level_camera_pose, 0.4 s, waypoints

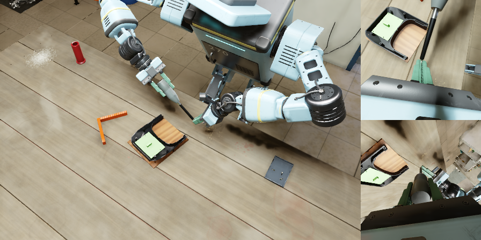R -58 876 802, 64 64 -42, 74 -39 55, 37. L 61 979 727, -59 79 19, 44 12 89, 2. Base. Camera 1062, -1 80 60, 100 1 0
R485719450564564458574461555037 L515745432441579519544512589002 B500500500

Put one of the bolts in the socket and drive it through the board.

R486720450564564458574461555000 L515745432441578519545512589004
